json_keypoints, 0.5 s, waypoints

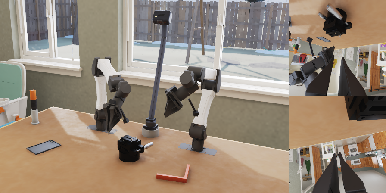R 360 -64 153, 81 1 -59, -1 100 0, 8. L 248 187 235, 36 -71 -60, 89 45 0, 17. Camera 1555 667 728, -87 -40 -28, -42 91 2
{"right": {"points": [262.9, -64.7, 223.4, 360.2, -77.7, 153.0, 360.0, -49.5, 153.1]}, "left": {"points": [205.0, 272.5, 307.5, 264.4, 195.3, 235.1, 231.5, 178.9, 234.9]}}

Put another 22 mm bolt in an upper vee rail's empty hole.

{"right": {"points": [203.9, -35.6, 204.5, 312.4, -29.2, 152.4, 308.1, -6.4, 151.5]}, "left": {"points": [205.1, 272.5, 307.4, 264.4, 195.3, 234.9, 231.6, 178.9, 234.8]}}
